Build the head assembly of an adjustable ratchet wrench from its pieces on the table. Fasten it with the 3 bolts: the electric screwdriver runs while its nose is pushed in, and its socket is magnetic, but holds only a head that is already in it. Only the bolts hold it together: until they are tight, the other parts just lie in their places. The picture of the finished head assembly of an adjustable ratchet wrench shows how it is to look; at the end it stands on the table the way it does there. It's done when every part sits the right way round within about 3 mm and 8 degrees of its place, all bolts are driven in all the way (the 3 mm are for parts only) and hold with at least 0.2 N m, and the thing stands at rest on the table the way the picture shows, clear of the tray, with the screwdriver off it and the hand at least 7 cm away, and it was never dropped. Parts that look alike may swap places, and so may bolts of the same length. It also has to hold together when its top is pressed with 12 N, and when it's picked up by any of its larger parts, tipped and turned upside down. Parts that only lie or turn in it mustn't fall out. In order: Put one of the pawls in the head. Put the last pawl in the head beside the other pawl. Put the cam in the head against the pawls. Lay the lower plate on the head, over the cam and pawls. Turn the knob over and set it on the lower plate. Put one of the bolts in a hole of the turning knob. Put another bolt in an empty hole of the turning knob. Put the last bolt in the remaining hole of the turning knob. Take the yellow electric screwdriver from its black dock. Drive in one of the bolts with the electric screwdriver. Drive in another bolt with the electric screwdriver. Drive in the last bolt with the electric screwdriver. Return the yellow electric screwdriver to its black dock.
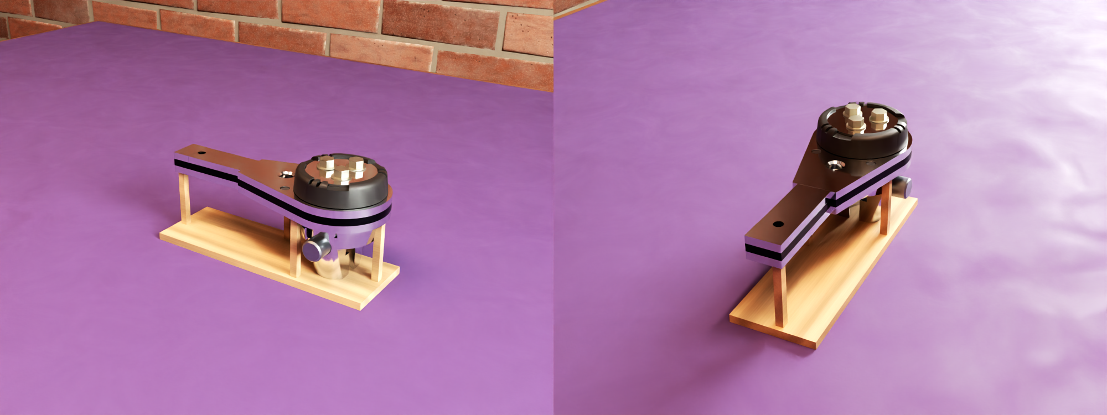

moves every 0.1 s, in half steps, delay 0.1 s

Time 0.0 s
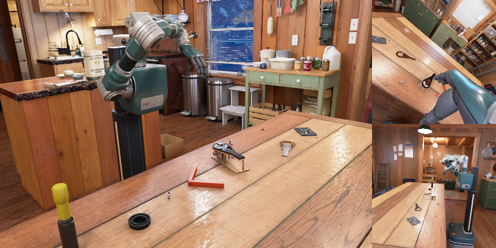C518 R510553599500600500570500429096t515488623i521606624m504606625r487607622l472604602e465505539

R500500503
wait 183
Ri499500500m500492500r500498500
Ri497500500m500470494r500475500l501490505
Ri495500500m501447474r501445484l504460505
Ri495500500m502449453r502441459l507438483
Rm502470457r503462446l506448457
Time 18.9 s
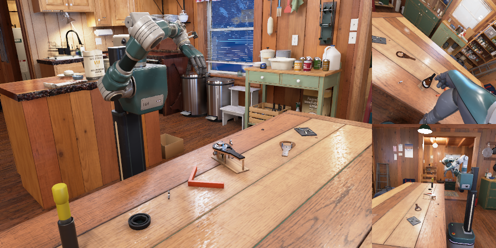C518 R510553599500600500570500429081t515488623i517605624m505562610r488564615l474577610e465505539

Rr501487462l503476456
Rr501499484l500498473
R499500501r500500496l500500493
Rm500500499l501500498
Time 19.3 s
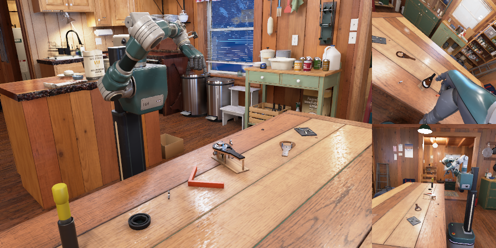C518 R510553599500600500570500429072t515488623i515605624m506544575r490540567l478539562e465505539

Rl501500498
Rl501500498
Rl500500499
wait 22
Rt500502501i500494502
R503502500t500507502i500487502
R510506496500498500500t500512501i500484498e492494497
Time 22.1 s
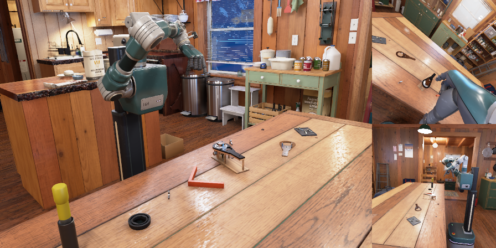C518 R510553599500600500570500429070t515489623i515602625m506544574r490540566l479539560e465505539

R526512487500494500500t500513501i500488496e480486494
R542516477500490500500i500494494e475484491
R559522466500488500500i500496493
R570530461499484499500e506528472
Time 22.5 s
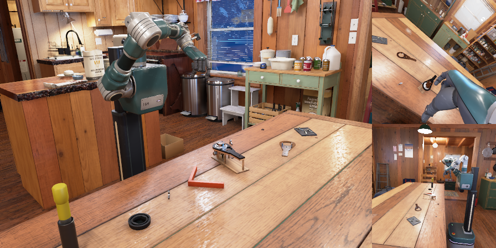C518 R517555595500600500574500432046t515504627i515586620m506544574r490540566l479539560e462504537

R576536455500482497500t500500497
R573538452500482497500t500504493
R565538447500482500500t500503495
R557540438500480500500t500504492
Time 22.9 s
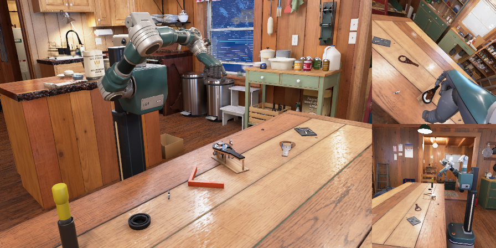C518 R532563585500600500582500443042t516507621i515584616m506544574r490540566l479539560e465513529

R547542428500478497500t500503501i500497500r500500499l500501499
R539544422500478497500t500499501i500501500r500501500
R530542419499478499500t500500498i500501500r500501500
R523544417499478499500r500500501
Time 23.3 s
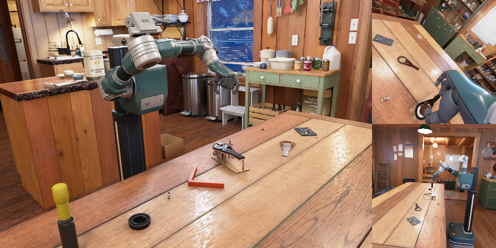C518 R542573568500600500590500456040t515508620i515583616m506544574r490540566l479539559e461525517

R511542415501478499500
R498540414500480500500
R484538413499480499500
R473538416499480499500
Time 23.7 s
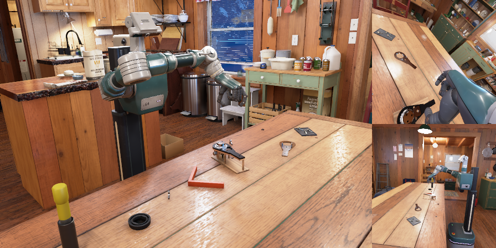C518 R544582549500600500596500471040t516509616i515584616m506544574r490540567l479539559e450536506

R464536418500482500500r500500499e426540457
R460534423500484500500
R464528433500486500500
R469524447500488500500
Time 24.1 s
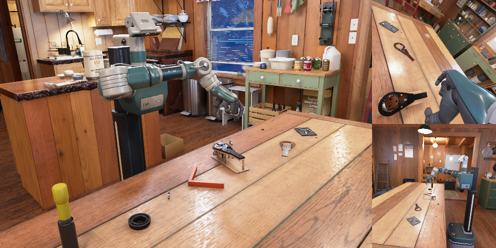C518 R536589531500600500599500484040t516509616i515584616m506544574r490540566l479539559e435544498

R478516463500492500500
R484510477500494500500
R490504490
R496502498
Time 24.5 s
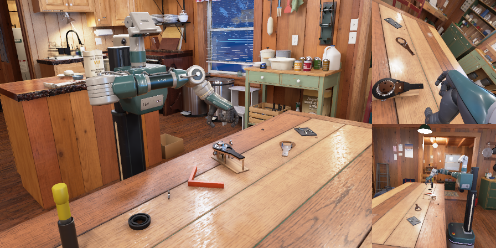C518 R531593524500600500600500490040t516509616i515584616m506544574r490540566l479539559e429547496

hold
hold
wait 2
B499501502
B493507511
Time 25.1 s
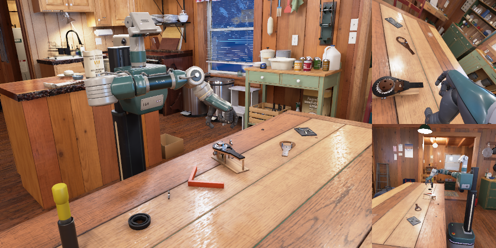C518 R531593524500600500600500490040t516509616i515584616m506544574r490540566l479539559e429547496

B482518526
B470528542
B462535554
B458539560
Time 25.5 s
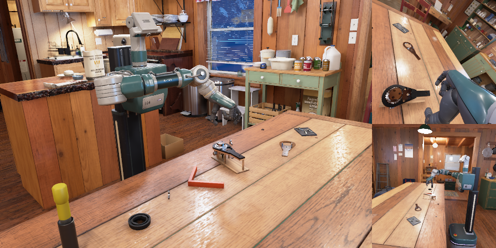C518 R539593545500600500600500499040t516509616i515584616m506544574r490540566l479539559e443547512

B457539560
B461535555
B468529545
B478520532
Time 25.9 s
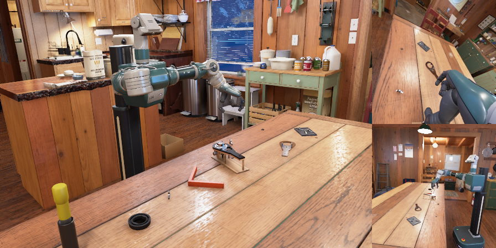C518 R548592589500600500599500517040t516509616i515584616m506544574r490540566l479539559e458547537

B489510516
hold
hold
hold
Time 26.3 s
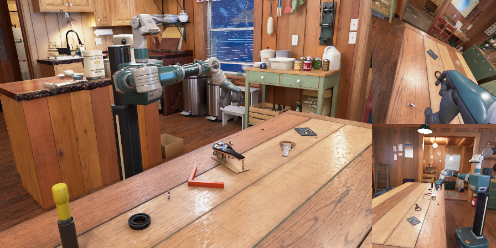C518 R550593599500600500598500521040t516509616i515584616m506544574r490540566l479539559e460548542

hold
hold
hold
hold
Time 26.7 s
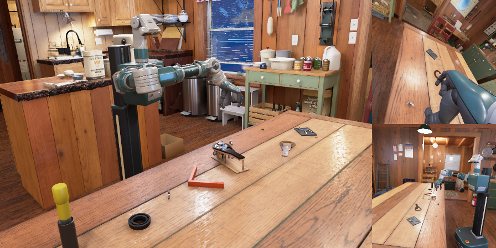C518 R550593598500600500598500521040t516509616i515584616m506544574r490540566l479539559e460547542

hold
hold
hold
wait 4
R500504503
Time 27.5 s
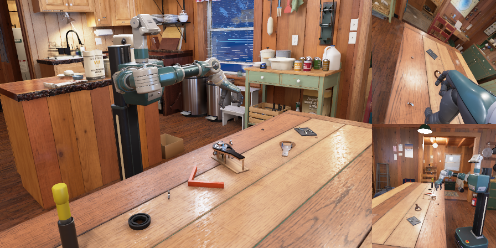C518 R550593599500600500598500521040t516509616i515584616m506544574r490540566l479539559e460547542

R500514503
R500532503
R500548503
R498568504
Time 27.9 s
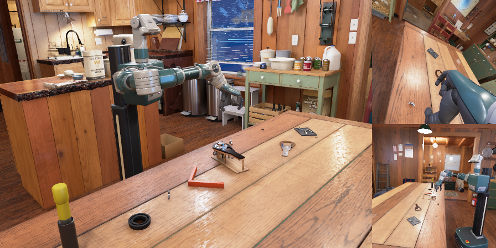C518 R550599599500600500598500521040t516509616i515584616m506544574r490540566l479539559e461551542

R497582506
R497590503e504540499
R500590500
R499578501
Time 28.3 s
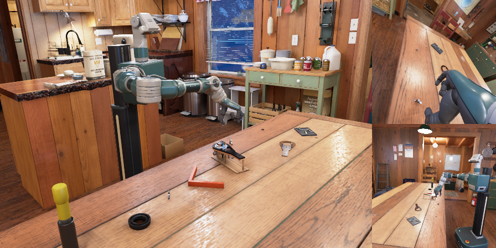C518 R550618599500600500598500521040t516509616i515584616m506544574r490540566l479539559e462559541

R497564503
R499540501
R499526501
R499512501
